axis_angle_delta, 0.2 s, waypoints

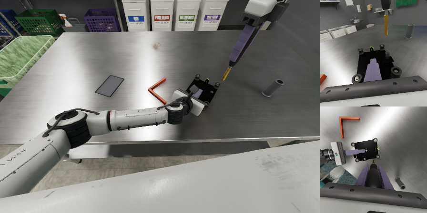R 493 -362 235, 0 0 -100, 46 -89 0, 34. L 493 -270 44, 61 -68 -40, -75 -67 0, 0. Camera 140 -12 495, 55 -9 -83, -17 -99 0

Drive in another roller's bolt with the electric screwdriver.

right position: 1.6 -1.9 -1.6; rotation: -0.16 -0.12 0.98 3.6; gripper: 2.4
left position: 0.0 0.0 -0.2; rotation: 0.78 0.61 0.13 0.4
